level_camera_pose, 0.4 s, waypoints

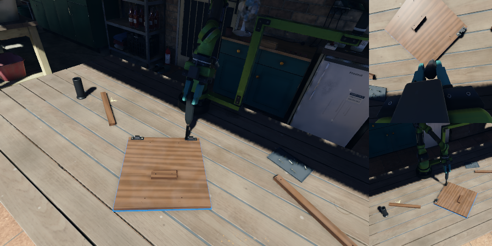R 51 382 618, -20 93 -30, -84 0 54, 29. Camera 593, 5 62 78, 100 -8 0
R513596404480593470416500554029

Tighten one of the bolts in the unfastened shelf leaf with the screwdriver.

R510587404481593470416500554001
